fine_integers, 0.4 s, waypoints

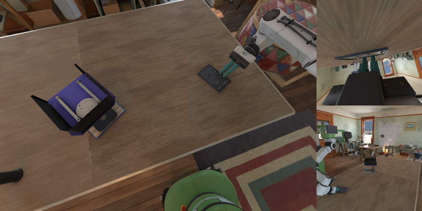R 719 -252 30, -22 79 -57, -96 -27 0, 12. Base. Head -20 68. Camera 495 176 500, 34 -13 -93, -34 -94 0
71886,-25198,3015,-18940,14302,9930,1150,0,0,0,-3503,11949

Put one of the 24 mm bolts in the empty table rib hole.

71988,-25253,1962,-19001,14378,9914,1150,0,-9,1,-3524,11944
